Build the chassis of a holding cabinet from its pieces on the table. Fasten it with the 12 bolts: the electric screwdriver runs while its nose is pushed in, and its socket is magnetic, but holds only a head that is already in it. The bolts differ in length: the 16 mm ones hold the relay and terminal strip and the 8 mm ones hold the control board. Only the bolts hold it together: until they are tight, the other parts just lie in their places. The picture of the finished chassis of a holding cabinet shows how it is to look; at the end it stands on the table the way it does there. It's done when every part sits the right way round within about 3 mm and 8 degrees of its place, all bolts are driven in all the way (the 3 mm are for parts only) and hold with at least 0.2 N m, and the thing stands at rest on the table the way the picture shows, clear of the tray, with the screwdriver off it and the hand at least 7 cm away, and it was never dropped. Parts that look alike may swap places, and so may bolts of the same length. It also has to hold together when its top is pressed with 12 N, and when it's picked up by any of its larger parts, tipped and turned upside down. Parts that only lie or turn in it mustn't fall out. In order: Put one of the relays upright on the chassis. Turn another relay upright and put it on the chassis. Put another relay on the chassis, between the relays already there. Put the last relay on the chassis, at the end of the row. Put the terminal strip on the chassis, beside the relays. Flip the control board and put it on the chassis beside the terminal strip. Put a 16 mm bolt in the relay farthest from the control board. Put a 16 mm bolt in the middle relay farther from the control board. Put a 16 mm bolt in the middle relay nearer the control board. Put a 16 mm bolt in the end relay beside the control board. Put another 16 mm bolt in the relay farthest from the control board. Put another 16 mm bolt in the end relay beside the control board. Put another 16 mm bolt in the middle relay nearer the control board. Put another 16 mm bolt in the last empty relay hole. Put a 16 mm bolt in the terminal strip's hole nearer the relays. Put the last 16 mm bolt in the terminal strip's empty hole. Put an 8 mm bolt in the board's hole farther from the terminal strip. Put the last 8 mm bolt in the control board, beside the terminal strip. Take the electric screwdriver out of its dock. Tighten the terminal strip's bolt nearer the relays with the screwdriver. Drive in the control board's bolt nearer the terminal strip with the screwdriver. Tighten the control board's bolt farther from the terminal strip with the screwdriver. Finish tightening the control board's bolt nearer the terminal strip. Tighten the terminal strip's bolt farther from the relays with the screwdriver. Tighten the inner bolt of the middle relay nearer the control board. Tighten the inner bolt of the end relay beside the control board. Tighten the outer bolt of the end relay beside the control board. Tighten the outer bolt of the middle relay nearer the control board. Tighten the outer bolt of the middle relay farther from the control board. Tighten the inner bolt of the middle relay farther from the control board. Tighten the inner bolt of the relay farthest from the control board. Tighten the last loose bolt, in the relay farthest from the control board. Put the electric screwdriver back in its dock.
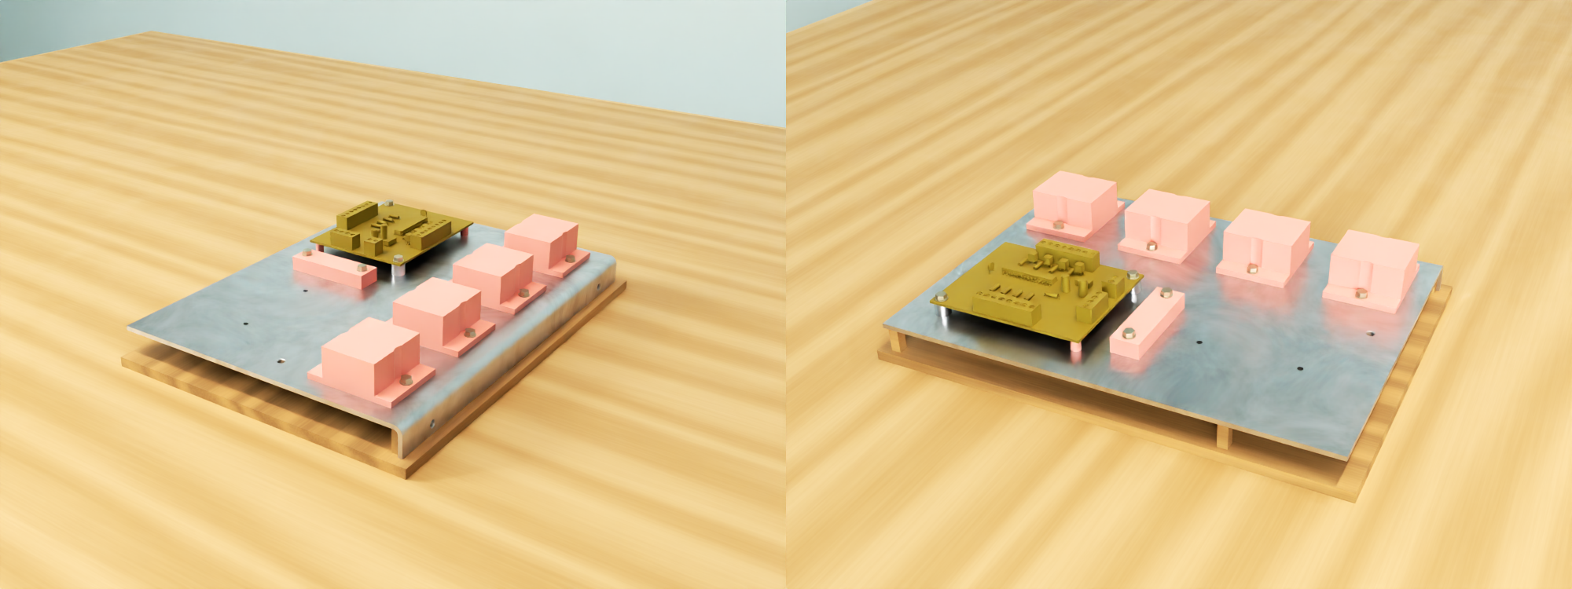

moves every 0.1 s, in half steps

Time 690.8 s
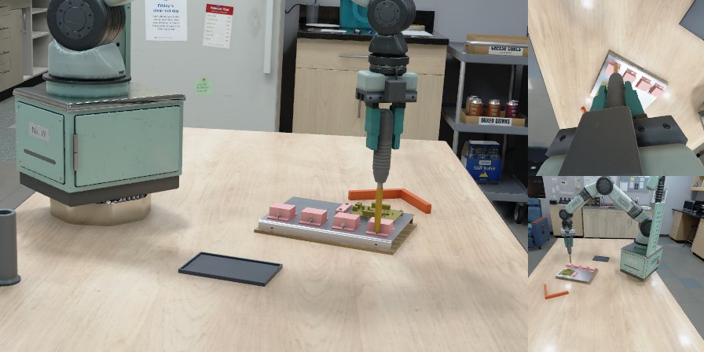C514 R558577629501600501404501471031e493472648

hold
R499508502
hold
hold
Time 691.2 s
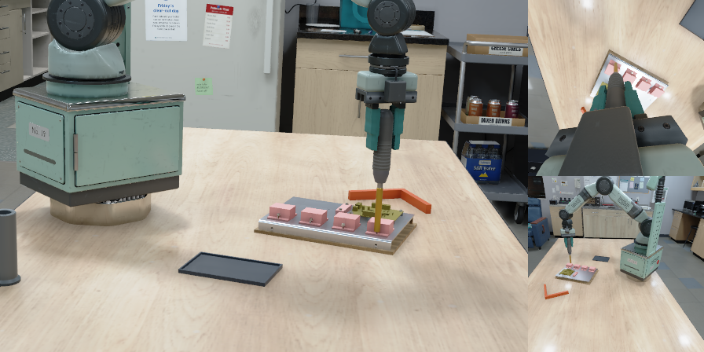C514 R558577629501600501404501471031e493472649

R498508499
hold
hold
hold
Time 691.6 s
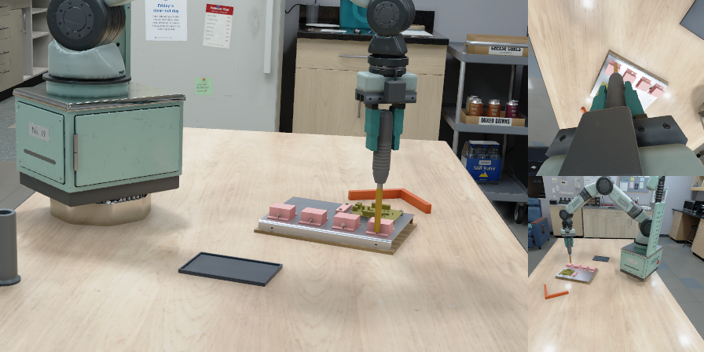C514 R558577629501600501404502471031e493472648

hold
R500508500
hold
hold
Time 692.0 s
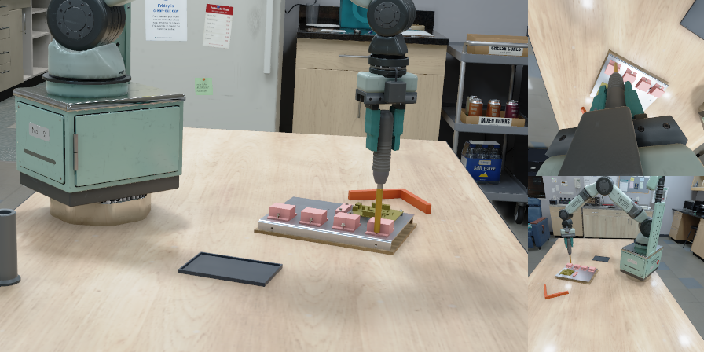C514 R558578629501600501404501471031e493472648

R499508502
hold
hold
hold
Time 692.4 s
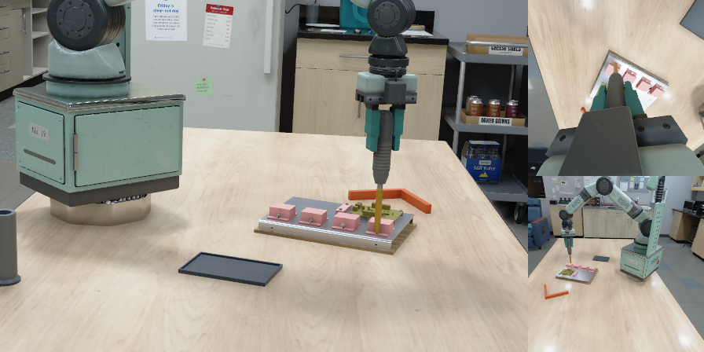C514 R558578629501600501404501471031e493472648

hold
R498508499
hold
R500508500
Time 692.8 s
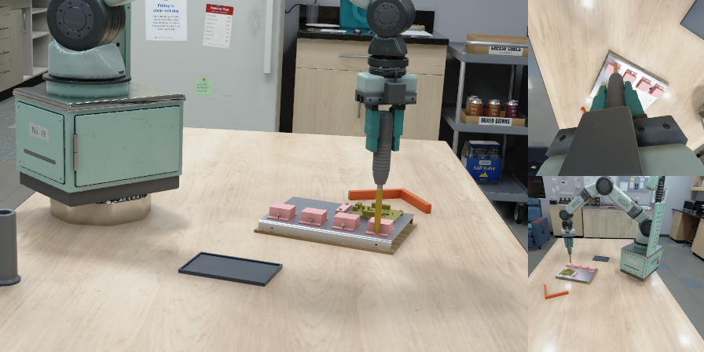C514 R558578629501600501404502471031e493472648

hold
hold
hold
hold
